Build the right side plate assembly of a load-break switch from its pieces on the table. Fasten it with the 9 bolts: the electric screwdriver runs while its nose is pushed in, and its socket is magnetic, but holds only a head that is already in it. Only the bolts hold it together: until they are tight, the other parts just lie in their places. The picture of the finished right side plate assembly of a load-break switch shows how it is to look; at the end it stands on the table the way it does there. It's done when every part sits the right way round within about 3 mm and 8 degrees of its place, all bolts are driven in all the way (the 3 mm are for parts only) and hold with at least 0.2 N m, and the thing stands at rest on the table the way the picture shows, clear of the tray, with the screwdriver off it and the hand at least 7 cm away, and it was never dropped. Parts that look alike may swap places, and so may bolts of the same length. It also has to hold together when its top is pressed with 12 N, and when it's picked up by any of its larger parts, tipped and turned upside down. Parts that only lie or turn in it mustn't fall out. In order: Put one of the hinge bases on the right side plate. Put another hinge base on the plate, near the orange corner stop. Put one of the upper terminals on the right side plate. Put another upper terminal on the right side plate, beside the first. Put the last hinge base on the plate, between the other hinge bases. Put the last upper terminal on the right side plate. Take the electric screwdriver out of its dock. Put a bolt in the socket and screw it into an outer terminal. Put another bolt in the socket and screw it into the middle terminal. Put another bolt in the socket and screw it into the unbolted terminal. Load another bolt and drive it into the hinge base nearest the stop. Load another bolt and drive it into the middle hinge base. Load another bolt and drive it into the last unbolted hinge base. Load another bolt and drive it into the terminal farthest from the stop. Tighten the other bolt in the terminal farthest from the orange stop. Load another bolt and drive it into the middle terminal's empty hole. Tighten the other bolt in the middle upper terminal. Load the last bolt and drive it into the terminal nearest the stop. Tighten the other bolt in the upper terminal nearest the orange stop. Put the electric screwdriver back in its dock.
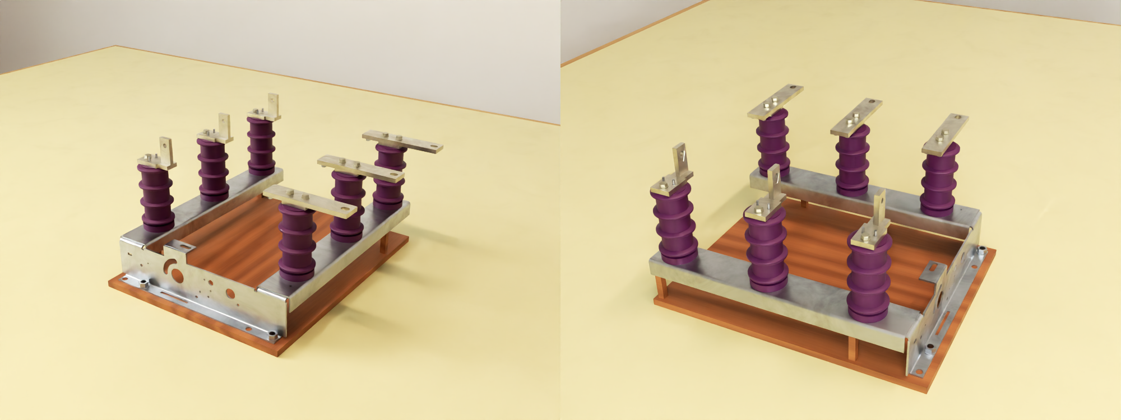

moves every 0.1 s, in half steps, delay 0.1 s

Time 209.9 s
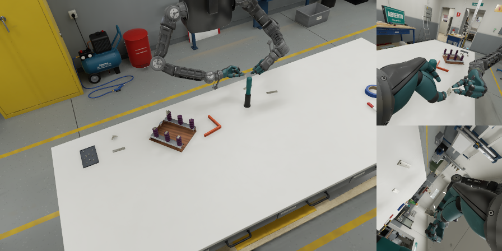C546 R564788645593494464536503593000t515538624i517551625m506545563r490543556e425761651 L581779639433571522536506593019t516477624i515429625m506456574r490460566e627760739

Ri501495498
Ri501495498
Ri501494498
hold
hold
hold
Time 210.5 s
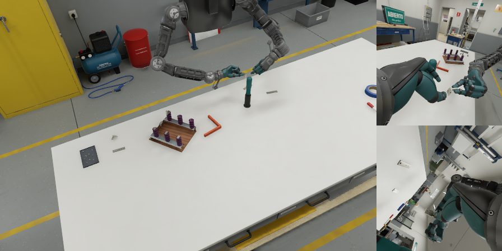C546 R564788645593494464536503593000t515538624i517551625m506545563r490543556e425761651 L581779639433571522536506593019t516477624i515429625m506456574r490460566e627760739

hold
R497500497502502500500
R492500492502506501500
R482500484507514504500t503513496
R473498476510520508500
R466496469515524509500
R460496463517530510500i501494497
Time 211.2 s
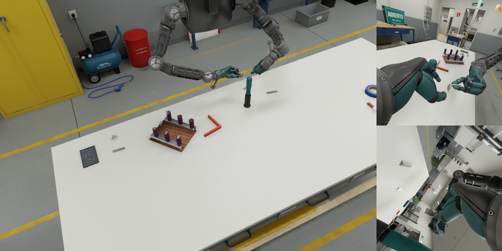C546 R560788641589499455545500589000t516538624i517551625m506545563r490543556e421761654 L581779639433571522536506593019t516477624i515429625m506456574r490460566e627760739

R457498459517532510500i501494497
R457498459517532510500i501494497
R457496459519532510500i501495497
R458494457521532509500i501495497
R458494457521532509500i501494497
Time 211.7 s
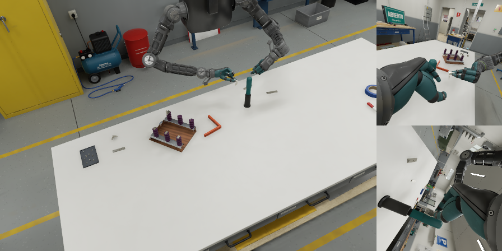C546 R548788629572517433569492572000t516538624i517551625m506545563r490543556e411759661 L581779639433571522536506593019t516477624i515429625m506456574r490460566e627760739

R458496455521532509500
R458496455520530507500
R458496455520530507500
R457496453520530507500
R457496453522530507500
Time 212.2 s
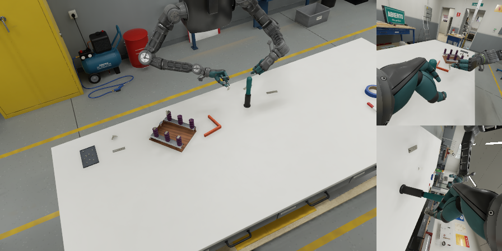C546 R535788616548537420587487547000t516538624i517551625m506545563r490543556e406757666 L581779639433571522536506593019t516477624i515429625m506456574r490460566e627760739

R457496451524530506500
R455496451524530506500
R455496449524530506500
R454496447526528506500
R454494446526528504500
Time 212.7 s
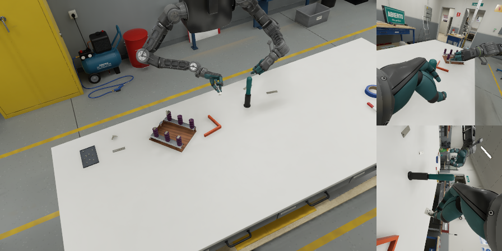C546 R522788603523557421597485517000t516538624i517551625m506545563r490543556e403754665 L581779639433571522536506593019t516477624i515429625m506456574r490460566e627760739

R454494446525528502500
R452496446527526502500
R449496445529526501500
R449496443529526501500
R448496441529524499500
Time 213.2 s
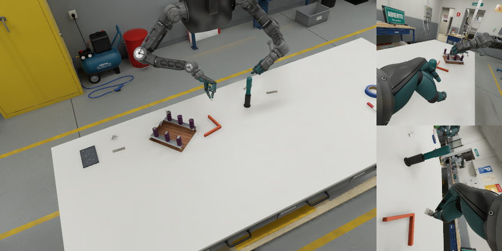C546 R508787589503576436598486488000t516538624i517551625m506545563r490543556e401748659 L581779639433571522536506593019t516477624i515429625m506456574r490460566e627760739

R448496441531522499500
R446496441532522496500
R443496438532522494500e503482481
R443498436532520494500
R443498436532518494500
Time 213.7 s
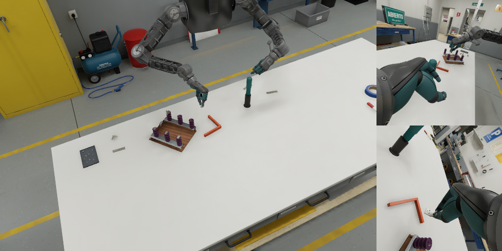C546 R493787573494592461593491464000t516538624i517551625m506545563r490543556e400741652 L581779639433571522536506593019t516477624i515429625m506456574r490460566e627760739

R441500434533518492500
R444504442531516490500
R453512452525512492500
R467520465517508494500
R478526477511506495500
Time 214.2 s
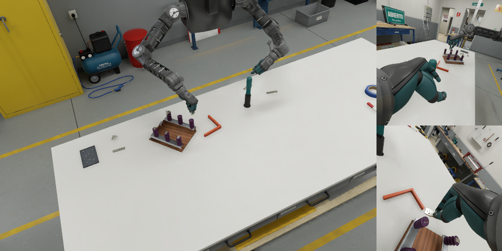C546 R478788558498599489586497449000t516538624i517551625m506545563r490543556e404739646 L581779639433571522536506593019t516477624i515429625m506456574r490460566e627760739

R489526488506502499500
R497520497
R500512500500500500500
hold
hold
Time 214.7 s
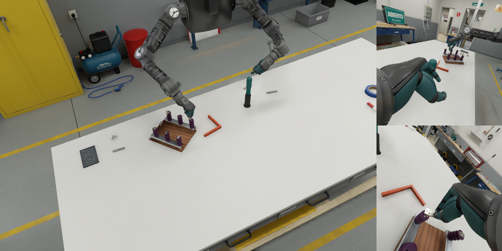C546 R475794555500600495585498447000t516538624i517551625m506545563r490543556e407741645 L581779639433571522536506593019t516477624i515429625m506456574r490460566e627760739

R500500500
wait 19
Ri501494497
Ri501494497
hold
hold
hold
hold
hold
hold
hold
hold
hold
hold
hold
hold
hold
hold
hold
hold
Ri501494497
Ri501494497
hold
Ri500494497
hold
Ri501495497
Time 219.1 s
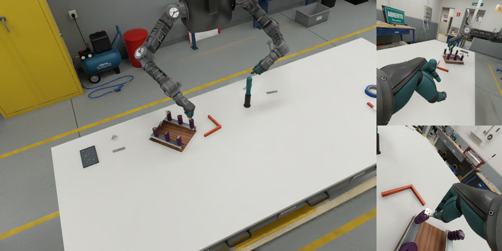C546 R475794555500600495585498447000t516538624i517551625m506545563r490543556e407741645 L581779639433571522536506593019t516477624i515429625m506456574r490460566e627760739

Ri501495497
Ri501495497
Ri501494497
Ri501494497
Ri501495497
Ri501495497
Ri501495497
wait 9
R500502500i501494497
R498504500501500498500i501494497
R498508500501500496500i501495497
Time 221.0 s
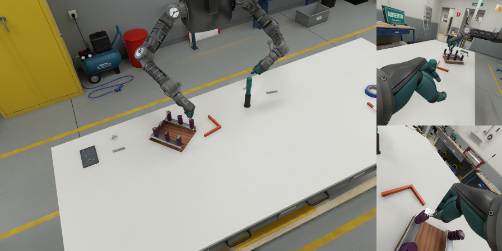C546 R475794555500600495584498447000t516538624i517551625m506545563r490543556e407741645 L581779639433571522536506593019t516477624i515429625m506456574r490460566e627760739

R498512500501500496500i501495497
R498516500501500496500i501495497
R500514500
R500510500t502513495
R500508500
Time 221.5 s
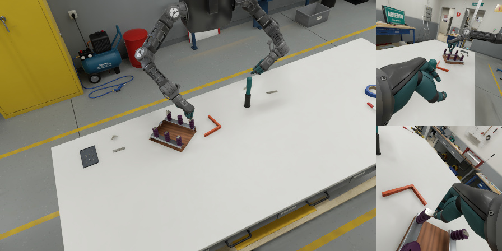C546 R474798555503600496584495446000t516538624i517551625m506545563r490543556e407742646 L581779639433571522536506593019t516477624i515429625m506456574r490460566e627760739

Ri501494497
hold
Ri501495498
Ri501495498
Ri501495498
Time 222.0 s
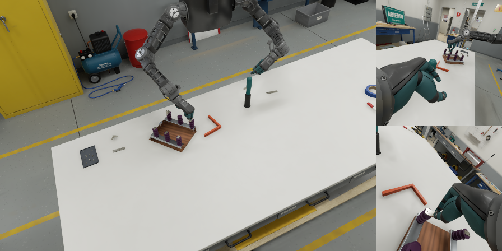C546 R475799555503600496584495446000t516538624i517551625m506545563r490543556e407743646 L581779639433571522536506593019t516477624i515429625m506456574r490460566e627760739

Ri501494498
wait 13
Ri501494497
Ri501494497
hold
hold
hold
hold
hold
hold
hold
hold
hold
R500502500500500498500
R500502500499500494500
R500504500
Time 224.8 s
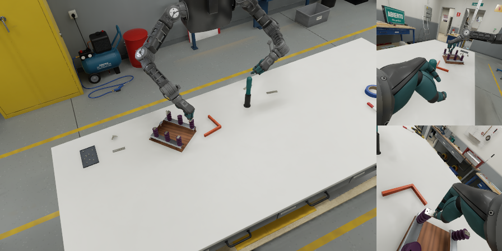C546 R475799555504600496584495447000t516538624i517551625m506545563r490543556e407743646 L581779639433571522536506593019t516477624i515429625m506456574r490460566e627760739

hold
R501502498
Rt503513496
R500502500
hold
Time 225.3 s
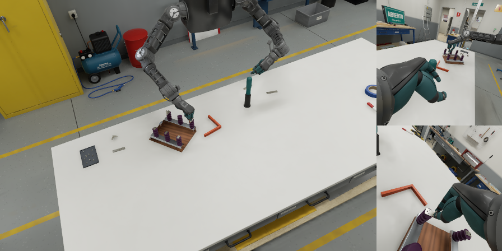C546 R475799555506600495584493447000t516538624i517551625m506545563r490543556e407743646 L581779639433571522536506593019t516477624i515429625m506456574r490460566e627760739

hold
R500504502i501494497
Ri501494497
R500500500i501494497
Ri501494497
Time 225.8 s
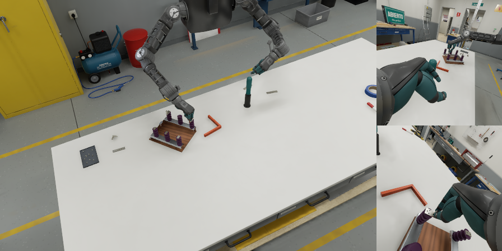C546 R475800555506600495584493446000t516538624i517551625m506545563r490543556e407743646 L581779639433571522536506593019t516477624i515429625m506456574r490460566e627760739

Ri501494497
Ri501494497
Ri501494497
Ri501494497
Ri501494497
Ri501494497
Ri501494497
Ri501494497
Ri501494497
Rt502509497i501496498
Rt500503499i500499500
Rt500499500i500501500
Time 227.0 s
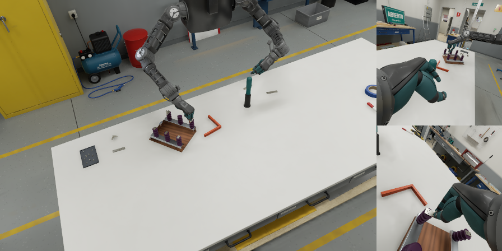C546 R475799555506600495584493447000t516538624i517551625m506545563r490543556e407743646 L581779639433571522536506593019t516477624i515429625m506456574r490460566e627760739

Rt500497500i499503501
Rt500495500i499506501m500500501
Rt500490500i498516501m500499505r500498505
Rt500492500i498515500m500498507r500499505
Rt500499500i499509500m500498508r500499505
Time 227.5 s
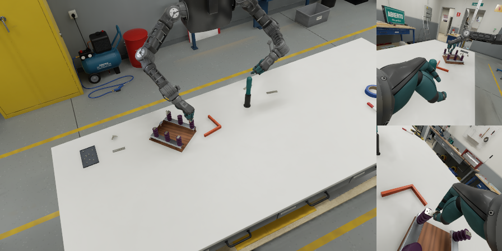C546 R475800555506600495584493447004t515532624i516557627m506545564r490542557e407743646 L581779639433571522536506593019t516477624i515430625m506456574r490460566e627760739

Ri500500499m500500505r500499506
Ri500496499m500501503
Rt500498500i500500499m500500502r500499504
Rm500500502
hold
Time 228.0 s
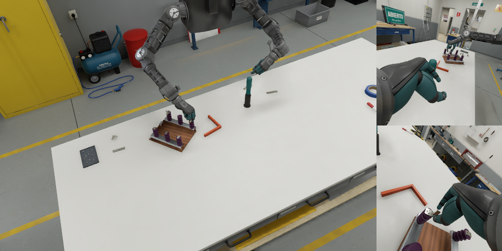C546 R475800555506600495584493446008t515530624i515564626m506543573r490540565e407744646 L581779639433571522536506593019t516477624i515430625m506456574r490460566e627760739

hold
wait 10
R500496502
R500492502
R500484500
R500474498
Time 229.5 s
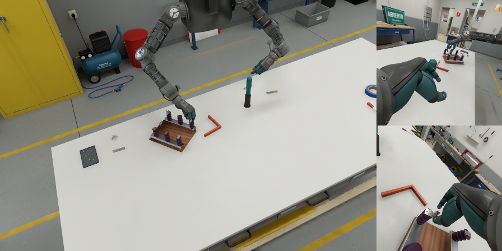C546 R475799556506600495584493446012t515528624i515566626m506543574r490540566e407743646 L581779639433571522536506593019t516477624i515430625m506456574r490460566e627760739

R500468498
R500468500
R500474502
R500482500
R500490500
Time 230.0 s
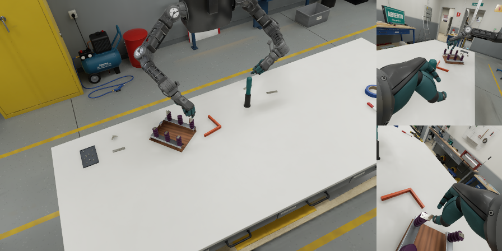C546 R475791555506600495584493447012t515528624i515566626m506543574r490540566e405741646 L581779639433571522536506593019t516477624i515430625m506456574r490460566e627760739

hold
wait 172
Rt500499500i500502500
Rt499491502i499512502
Rt499477502i499526501
Rt500467499i500530499
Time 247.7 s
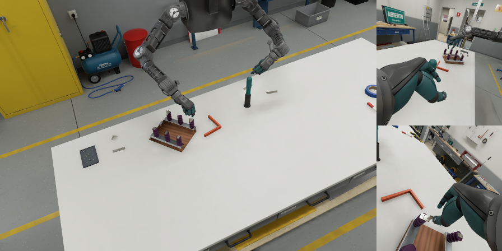C546 R475790555506600495584493447016t515525625i515569626m506543574r490540566e405740646 L581779639433571522536506593019t516477624i515430625m506456574r490460566e627760739

Rt501470497i501527496
hold
hold
hold
hold
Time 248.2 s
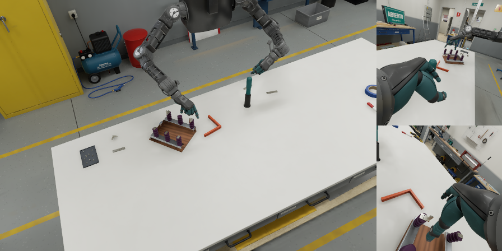C546 R475790555506600495584493447071t515489623i515605624m506543574r490540566e405740646 L581779639433571522536506593019t516477624i515430625m506456574r490460566e627760739

Rt500499500
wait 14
R500500502t500509502i500488502
R508502508500502500500t500514502i500483499
R519506520t500514501i500485497
R533512535502504500500i500487487
R545516549502506500500i501488484
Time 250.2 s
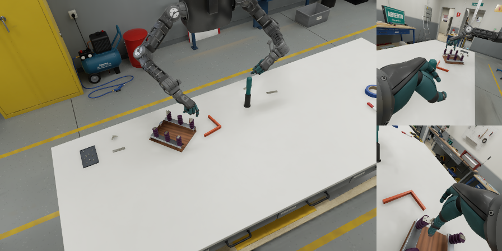C546 R478791558506600495583493445050t515501625i515587622m506543574r490540566e405741646 L581779639433571522536506593019t516477624i515430625m506456574r490460566e627760739

R557520562500506500500i501490487
R562522569500506500500t499499497i501491494
R567520572500508500500t500505493
R569520572502508500500t501511485i501495500
R569520572502508500500t501511484i501496501
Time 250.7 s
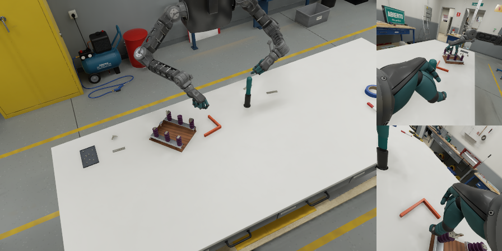C546 R494796576505600496580493440035t516508621i517571607m506543574r490540566e404745651 L581779639433571522536506593019t516477624i515430625m506456574r490460566e627760739

R567520570500506500500t500509488
R567520572500506500500t501509495i500498500
R567520572500508502500t501507499
R569520570500508502500t500502499i500496498m500500499r500500499
R569520570500508500500t500504498i501491496m500500497r500500497
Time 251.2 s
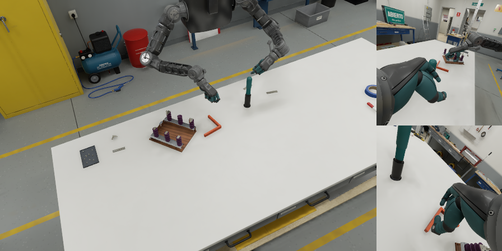C546 R513802595504600496575494434018t517523607i517568608m506543574r490540566e411755656 L581779639433571522536506593019t516477624i515430625m506456574r490460566e627760739

R567522572502506500500t500508497i502489495
R567522572502506500500i501494498m500500497r500500497
R567520570500508500500t500500501i498508503m500500502r500500503
R565520571500508500500i498510504r500500503
R565520573500508502500
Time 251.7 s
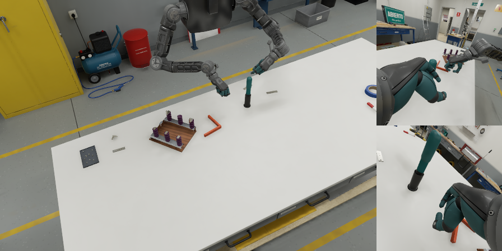C546 R531807615504600496570494429010t517528605i518563606m507543572r490540564e425768663 L581779639433571522536506593019t516477624i515430625m506456574r490460566e627760739

R567520572500508502500m500500502
R569522572500506500500
R567522570500506500500e560524533
R565520571500508500500
R565520571502508500500
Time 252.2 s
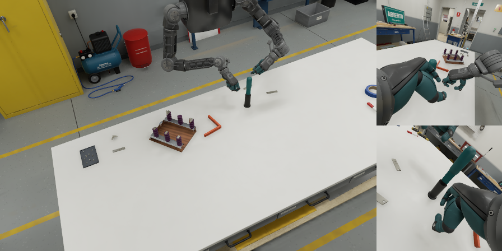C546 R549813634503600496565495424014t517526606i517568607m506543574r490540566e441776673 L581779639433571522536506593019t516477624i515430625m506456574r490460566e627760739

R567520570502508500500
R566520568500508500500
R564520569500506500500e561504532
R559522566500506500500
R548522552500506500500
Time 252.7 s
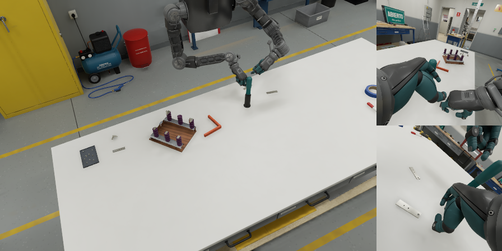C546 R567818654503600497560496420014t517526606i517568607m506543574r490540566e459780683 L581779639433571522536506593019t516477624i515430625m506456574r490460566e627760739

R537522542
R523518525500502500500
R511514512
hold
hold
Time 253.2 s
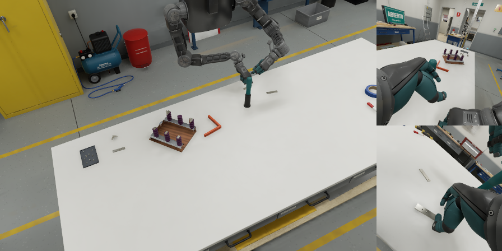C546 R575823661502600497558496418014t517526606i517568607m506543574r490540566e467779689 L581779639433571522536506593019t516477624i515430625m506456574r490460566e627760739

hold
hold
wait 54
R503504503e504500491
R508508506e508498482
R513516509e513496476
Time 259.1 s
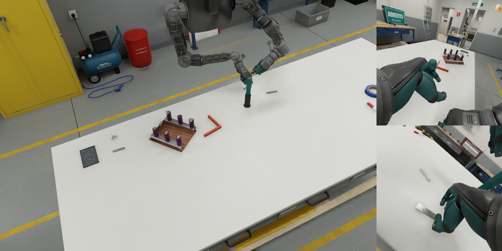C546 R575824662503600497558496418014t517526606i517568607m506543574r490540566e468779688 L581779639433571522536506593019t516477624i515430625m506456574r490460566e627760739

R517522510e518492473
R522526515502500501500e524492471
R522528515e527490475
R517526512e522492480
R513522509
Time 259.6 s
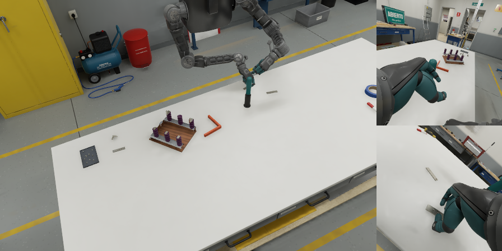C546 R580830665502600498558497418014t517526606i517568607m506543574r490540566e473778681 L581779639433571522536506593019t516477624i515430625m506456574r490460566e627760739

R507516504e509496487
R502508501
R499504496e501496487
hold
hold
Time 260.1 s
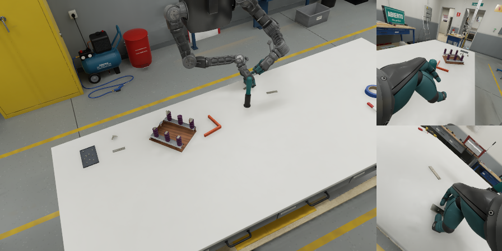C546 R581833666502600498558497418014t517526606i517568607m506543574r490540566e475776678 L581779639433571522536506593019t516477624i515430625m506456574r490460566e627760739

hold
hold
R500500500
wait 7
R500502500
hold
hold
hold
hold
hold
R500502500
hold
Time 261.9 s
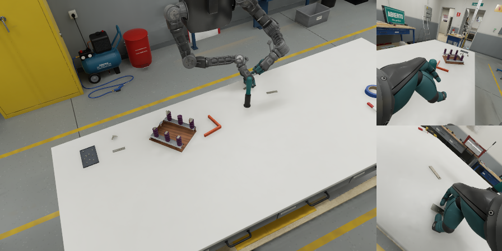C546 R581834666502600498558497418014t517526606i517568607m506543574r490540566e475776678 L581779639433571522536506593019t516477624i515430625m506456574r490460566e627760739

hold
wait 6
Re497516587
hold
hold
hold
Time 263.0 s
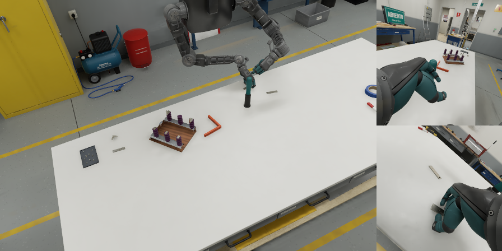C546 R581834667502600499558498418015t517526606i517568607m506543574r490540566e475778689 L581779639433571522536506593019t516477624i515430625m506456574r490460566e627760739

hold
R500500502
R501496504e500498490
R500494500t501504500i501496500
hold
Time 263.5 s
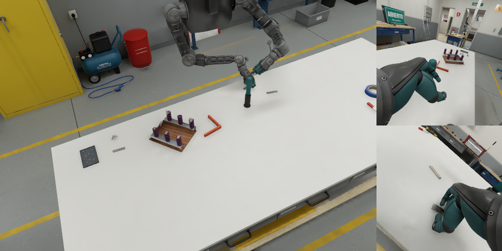C546 R581834666502600498558497418015t517526606i517568607m506543574r490540566e475778688 L581779639433571522536506593019t516477624i515430625m506456574r490460566e627760739

Rt501504500i501495500
Ri500496500
Rt500502500i500496500
Rt499498500i500496500
Rt499496500i500496500
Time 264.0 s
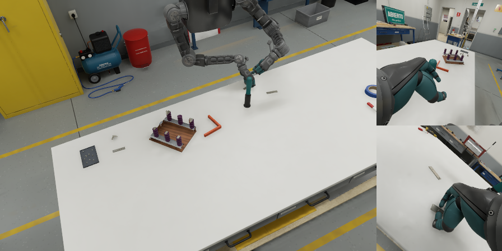C546 R581833666502600498558497418006t518531606i518561607m507543574r490540566e475778688 L581779639433571522536506593019t516477624i515430625m506456574r490460566e627760739

Ri501495500
Ri500495500
Ri500495500
Ri500495500
Rt500501500i500499500
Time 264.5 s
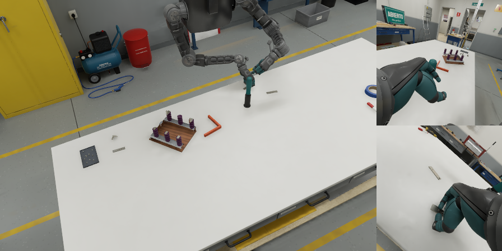C546 R581833666502600498558497418007t517527606i519555608m507543574r490540566e475778688 L581779639433571522536506593019t516477624i515430625m506456574r490460566e627760739

Rt501505499i501498498m500500498r500500499
Rt501507498i501496497m500500497r500500497
Rt501507498i501495497m500500497
Rt500505499i500496499m500500497r500500497
Rt500504499i500496499m500500497r500500497
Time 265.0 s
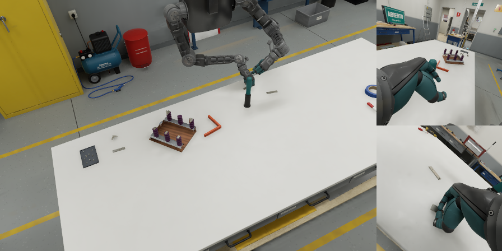C546 R581833666502600498558497418000t518534605i520549605m507543572r490540563e475778688 L581779639433571522536506593019t516477624i515430625m506456574r490460566e627760739

Rt500504499m500500497
Rt500505499m500500497r500500497
Rm500500497r500501497
Rt501505499m500500497
Rm500500497r500501498
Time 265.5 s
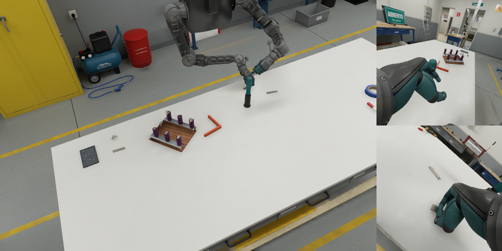C546 R581833666502600498558497418000t517537605i520548606m507543567r490540559e475778688 L581779639433571522536506593019t516477624i515430625m506456574r490460566e627760739

Rr500501498
Rm500501498
Rr500501499
Rm500501499r500501499
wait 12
R500498500e500500490
